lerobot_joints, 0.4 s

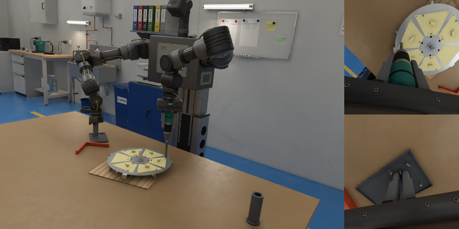R joints 73 46 -114 109 -58 -22 22, 396 -322 777, 0 -1 -100, -80 -59 1, 7. L joints 105 30 -119 131 -66 -3 51, 401 214 968, 0 0 -100, 71 -71 0, 36. Torso joints 792. Base. Camera 1362 953 1353, -77 -58 -26, -61 79 7
{"right_j1.pos": 72.9, "right_j2.pos": 46.3, "right_j3.pos": -114.3, "right_j4.pos": 108.9, "right_j5.pos": -58.1, "right_j6.pos": -22.5, "right_j7.pos": 22.3, "right_grip.pos": 6, "left_j1.pos": 105.3, "left_j2.pos": 30.0, "left_j3.pos": -119.2, "left_j4.pos": 130.6, "left_j5.pos": -65.6, "left_j6.pos": -3.4, "left_j7.pos": 51.5, "left_grip.pos": 32, "t1.pos": 792.2, "forward.pos": 0.0, "left.pos": 0.0, "turn_left.pos": 0.0}

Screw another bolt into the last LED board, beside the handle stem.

{"right_j1.pos": 72.6, "right_j2.pos": 46.2, "right_j3.pos": -114.2, "right_j4.pos": 108.3, "right_j5.pos": -57.8, "right_j6.pos": -22.4, "right_j7.pos": 22.0, "right_grip.pos": 8, "left_j1.pos": 105.1, "left_j2.pos": 29.9, "left_j3.pos": -119.1, "left_j4.pos": 130.3, "left_j5.pos": -65.6, "left_j6.pos": -3.3, "left_j7.pos": 51.2, "left_grip.pos": 0, "t1.pos": 792.3, "forward.pos": 0.0, "left.pos": 0.0, "turn_left.pos": 0.0}
